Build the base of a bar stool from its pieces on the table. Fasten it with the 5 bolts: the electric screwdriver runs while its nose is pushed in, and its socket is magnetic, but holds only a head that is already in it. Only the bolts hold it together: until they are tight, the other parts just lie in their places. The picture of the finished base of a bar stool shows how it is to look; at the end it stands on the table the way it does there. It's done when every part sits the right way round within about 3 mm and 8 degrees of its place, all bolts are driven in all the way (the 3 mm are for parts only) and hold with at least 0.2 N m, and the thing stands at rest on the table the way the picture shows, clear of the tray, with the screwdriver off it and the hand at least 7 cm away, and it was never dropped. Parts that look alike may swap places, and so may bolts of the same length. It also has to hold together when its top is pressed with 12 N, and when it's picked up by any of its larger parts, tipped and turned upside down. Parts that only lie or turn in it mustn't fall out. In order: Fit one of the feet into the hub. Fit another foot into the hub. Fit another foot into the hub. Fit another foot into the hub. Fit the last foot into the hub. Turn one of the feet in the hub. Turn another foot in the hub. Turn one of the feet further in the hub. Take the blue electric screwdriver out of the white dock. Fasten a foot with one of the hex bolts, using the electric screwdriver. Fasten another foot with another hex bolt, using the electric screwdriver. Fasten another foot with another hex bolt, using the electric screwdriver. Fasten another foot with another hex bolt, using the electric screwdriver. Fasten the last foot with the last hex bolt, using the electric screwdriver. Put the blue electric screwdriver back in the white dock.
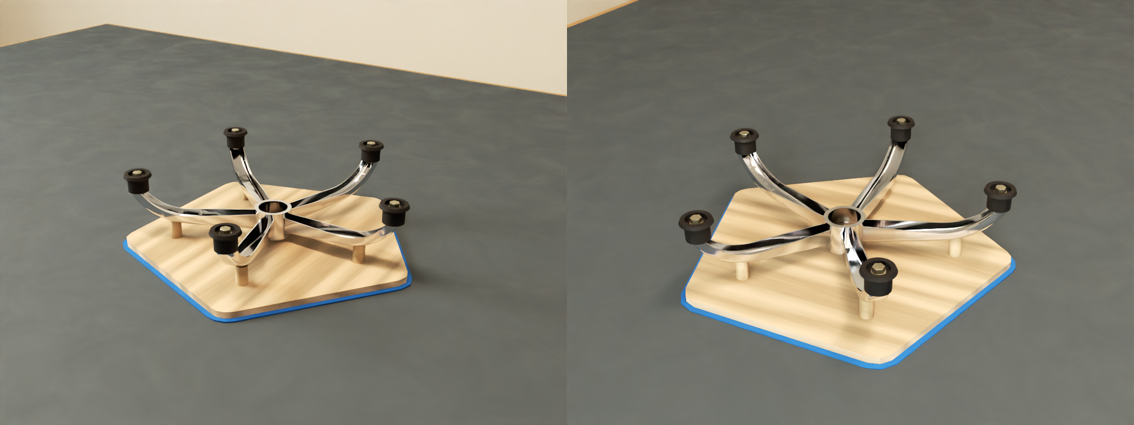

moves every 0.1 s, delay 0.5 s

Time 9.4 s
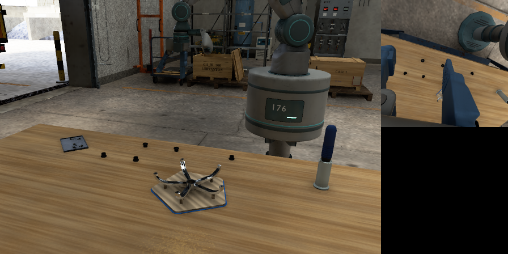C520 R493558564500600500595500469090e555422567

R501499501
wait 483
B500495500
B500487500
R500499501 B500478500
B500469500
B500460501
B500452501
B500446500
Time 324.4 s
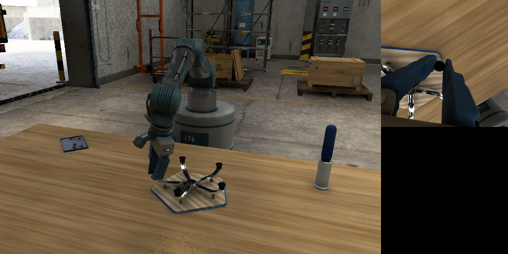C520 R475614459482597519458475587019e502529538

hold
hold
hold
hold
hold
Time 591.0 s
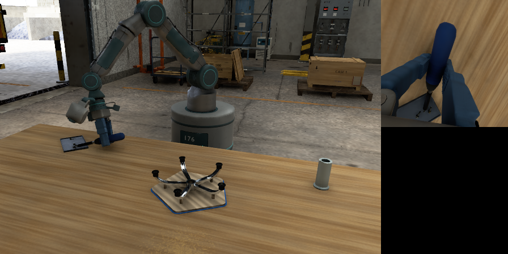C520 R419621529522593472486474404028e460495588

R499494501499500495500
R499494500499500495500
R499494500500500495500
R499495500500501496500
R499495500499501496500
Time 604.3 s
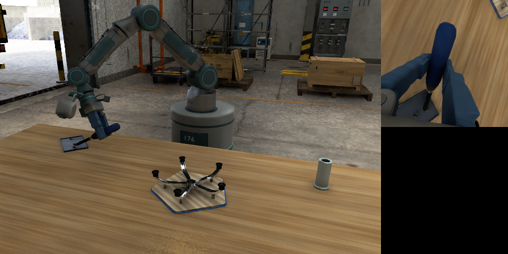C520 R418611526540586468478475406028e456498589

R529476465495505487500
R529477465495506487500
R528478465495506486500
R527479466494505486500
R526480466494505486500
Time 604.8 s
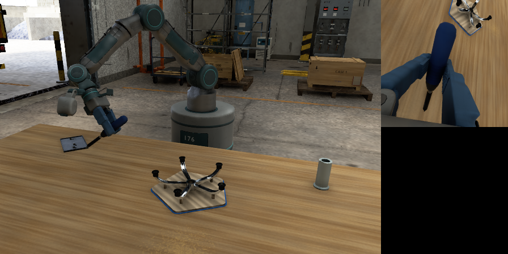C520 R433600508554573459465475410028e459498584

R527481466495506486500
R527482467495506486500
R526482468495505487500
R525482468495505487500
R525482469495506486500
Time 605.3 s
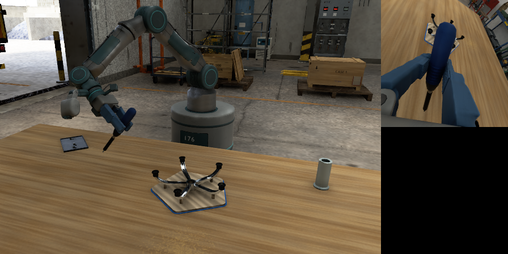C520 R447589489566554448451478416028e462500578

R525483469495506486500
R524483470495506486500
R524486471495505487500
R524489473496505488500
R520494478496505490500
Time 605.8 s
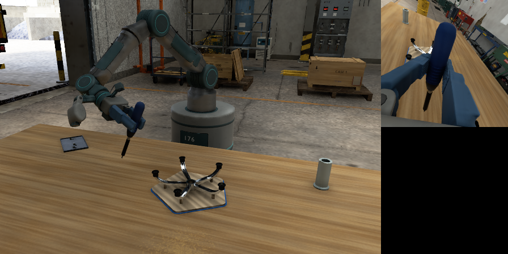C520 R461580470571532437438486423028e466504570

R515498483497504492500
R509502490498502495500
R505502496499501497500
R502501500
hold
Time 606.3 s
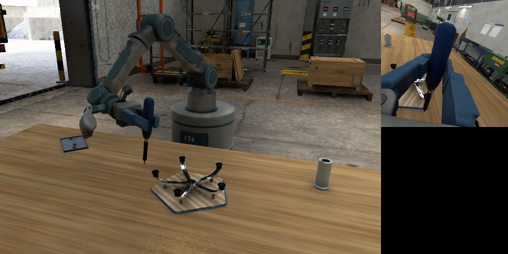C520 R474572454570509429429496430028e471508562

hold
hold
hold
hold
hold
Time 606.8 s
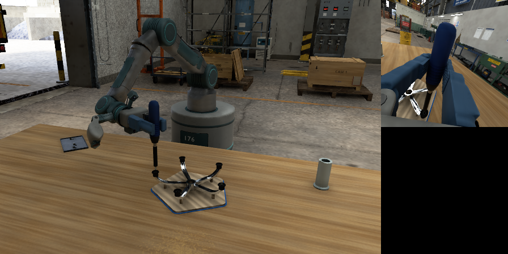C520 R478573449567500426426500433028e473511559

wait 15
R502499500
R503500500
R504501501
R503501501
R502500501
hold
hold
hold
hold
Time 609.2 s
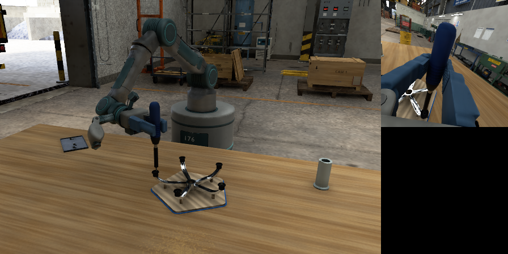C520 R479574448567500426426500433028e473512558

hold
R501500501
R501503501
R501505501
R501505501
hold
R501502501
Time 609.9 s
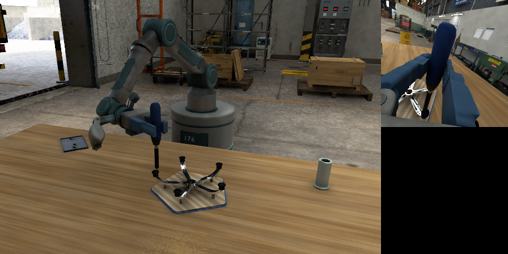C520 R479575448567500426426500433028e473512558

R501503501
hold
R501503501
R501503501
hold
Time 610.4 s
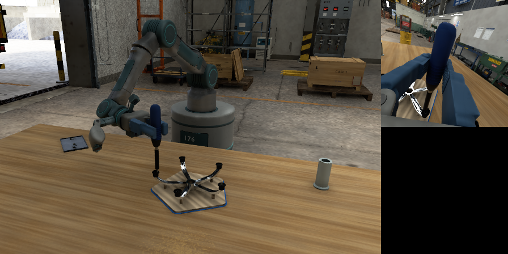C520 R479576448567500426426500433028e473513557

R501504501
hold
hold
hold
hold
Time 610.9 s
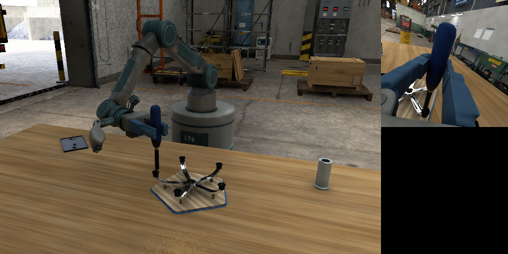C520 R479576448567500426426500433028e472513557

hold
hold
hold
R501502501
R501501501
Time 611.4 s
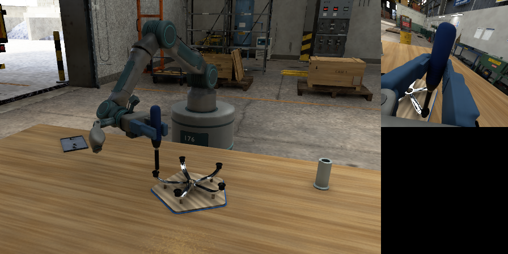C520 R479577448567500426426500433028e472514557

R501498501
R500496501
R500496501
R498497501
R498497501
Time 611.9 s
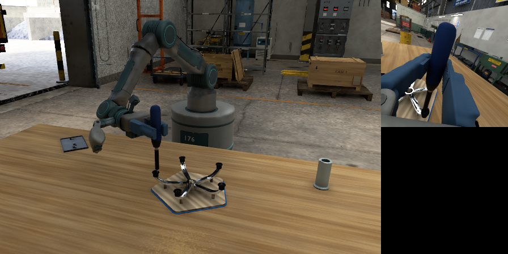C520 R479576448567500426426500433028e472514557

R498497501
hold
hold
hold
hold
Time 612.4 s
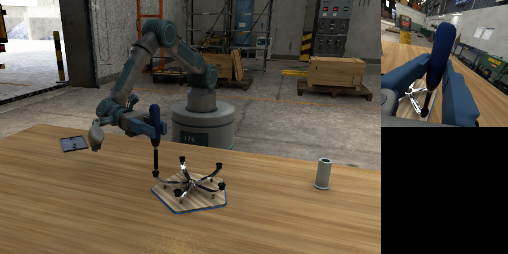C520 R478576448567500426426500433028e473513558

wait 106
R501500502
R501501502
R501501501
R501501501
R501501501
hold
hold
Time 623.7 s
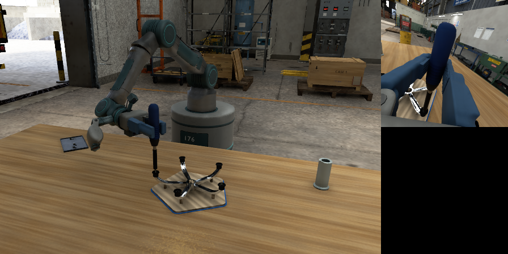C520 R478576448567500426426500433028e472513558

hold
hold
hold
R501500501
R501503501
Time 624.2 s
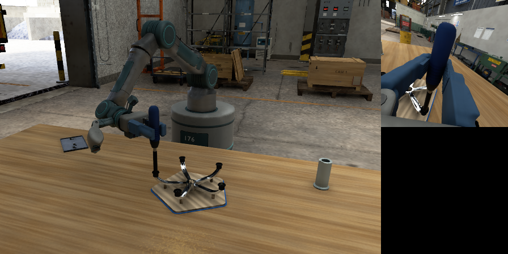C520 R478577448567500426426500433028e472514557

R501505501
R501506500
R501506500
hold
R501504501
hold
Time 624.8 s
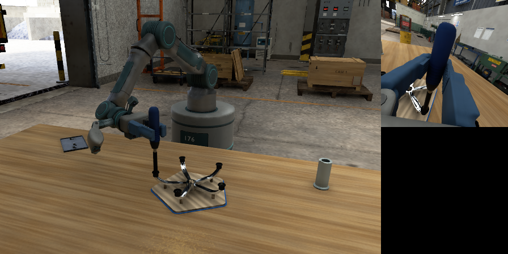C520 R478578449567500426426500433028e472514557

R501505501
hold
hold
hold
hold
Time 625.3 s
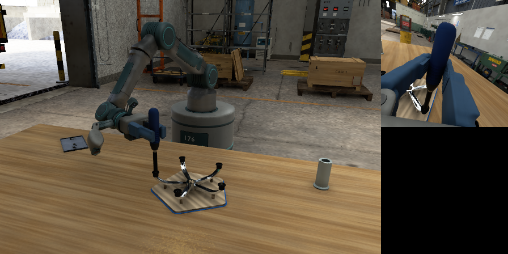C520 R478579448567500426426500433028e471515557

R502505501
hold
hold
hold
hold
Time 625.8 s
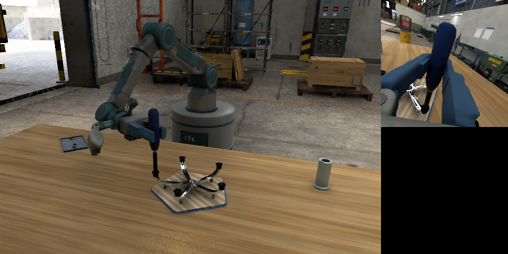C520 R478579448567500426426501433028e471515556

R501505501
hold
hold
hold
hold
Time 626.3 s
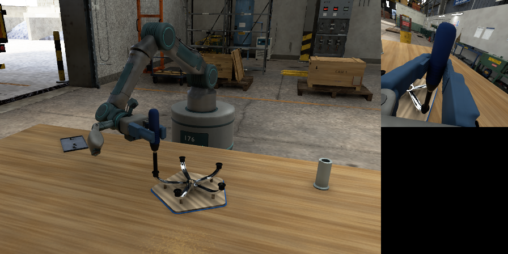C520 R478579448567500426426500433028e471515556

R502505501
hold
hold
hold
hold
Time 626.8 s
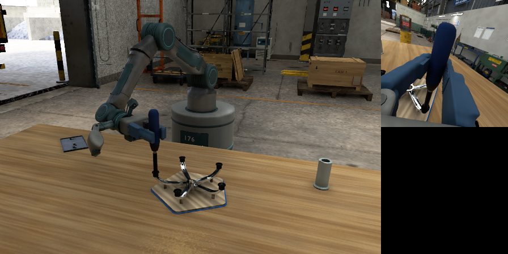C520 R478579448567500426426500433028e471516556

hold
hold
hold
hold
R502502501
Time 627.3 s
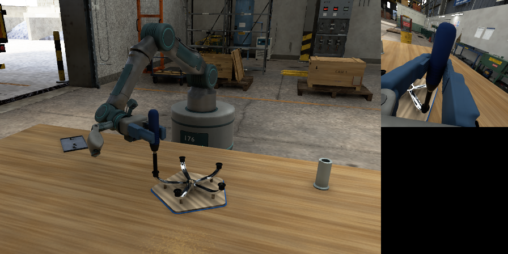C520 R478580448568500426426500432028e471516556

R502500501
R502496501
R501493502
R500491501
R499489500
R497489499
R496493497
R496494496
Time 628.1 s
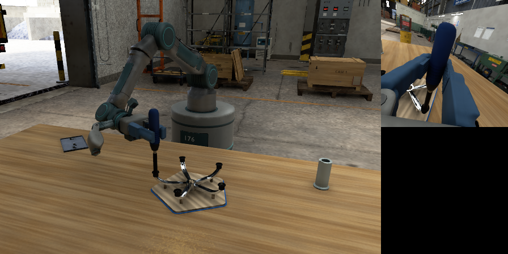C520 R478579448567500426426500433028e471515557

R498495497
hold
R501497501
hold
hold
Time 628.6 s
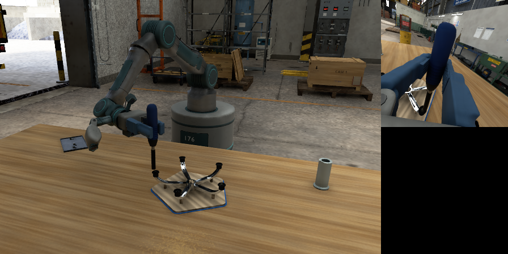C520 R476575447567500426426500433028e471514557

hold
hold
hold
hold
hold
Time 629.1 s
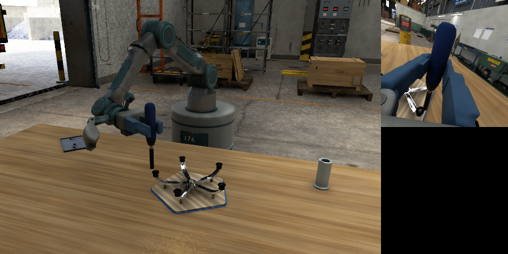C520 R476574447567500426426500433028e471514557

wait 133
R500498501
R497499503501501500500
R492500505503502499500
R483502510505504498500
R474503515507506498500
R465505520509507498500
R461506522511508497500
R458508523512509496500
R457508524512509497500
R455510525512509497500
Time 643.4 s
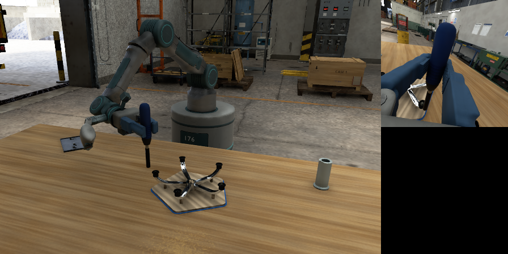C520 R470576449564503423423505436028e470513559

R454510525512509497500
R454511526512509497500
R455511526512510497500
R456512526512510497500
R457512526512509497500
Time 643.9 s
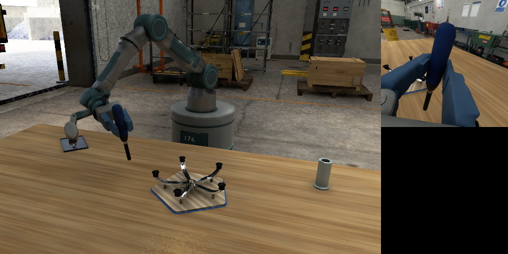C520 R447580462552516416415522452028e463508569

R457512527512509497500
R457511528511509497500
R457510529511509497500
R457511530512509497500
R458511531511509497500
